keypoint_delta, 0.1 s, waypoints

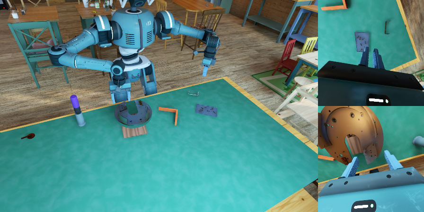R -176 699 833, 0 100 -1, -95 0 -32, 75. L 329 625 1045, 0 100 0, 41 0 91, 13. Base. Camera 876, 4 66 75, 100 -6 0

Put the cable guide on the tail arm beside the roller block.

R415472460499499436503500568 L501500502498500496498499496 B500500500
